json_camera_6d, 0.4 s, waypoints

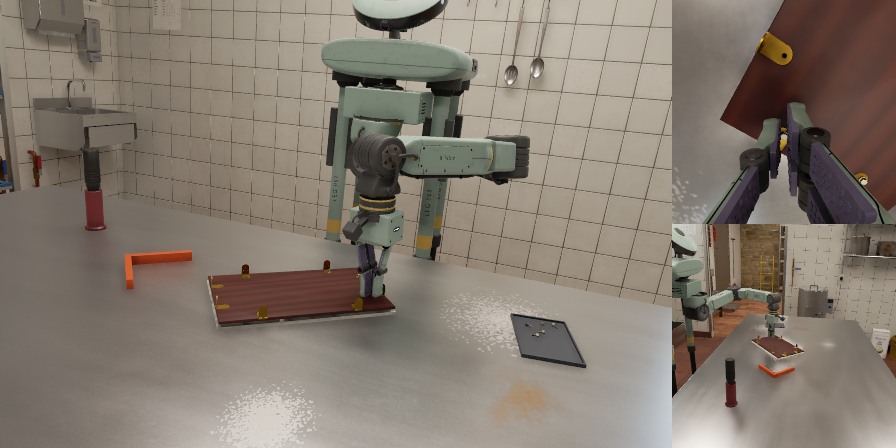R 69 115 916, -2 95 30, -78 -20 60, 5. Base. Camera 403, 8 -95 -29
{"arm": {"position": [0.069, 0.115, 0.916], "rotation": [-0.630, 0.222, -0.744, -0.776, -0.205, 0.597], "gripper": 0.005}, "base": [0.000, 0.000, 0.000]}

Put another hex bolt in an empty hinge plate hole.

{"arm": {"position": [0.069, 0.116, 0.917], "rotation": [-0.631, 0.230, -0.741, -0.775, -0.206, 0.597], "gripper": 0.019}, "base": [0.000, 0.000, 0.000]}
